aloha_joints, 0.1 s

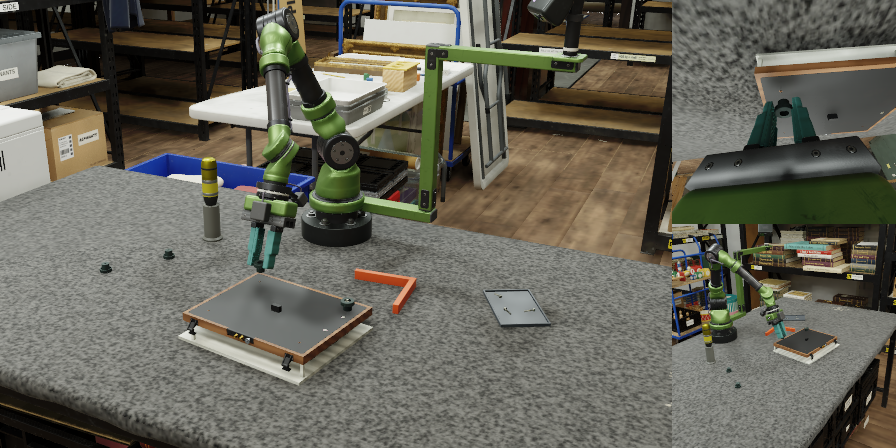R joints 51 25 64 127 -65 35 46, 395 31 91, 38 0 -93, 0 100 0, 24. Camera 1615 794 731, -84 -41 -36, -44 90 1
[0.882, 0.430, 1.118, 2.223, -1.142, 0.603, 0.799, 0.26]

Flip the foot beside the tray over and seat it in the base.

[0.839, 0.439, 1.059, 2.240, -1.196, 0.558, 0.868, 0.00]
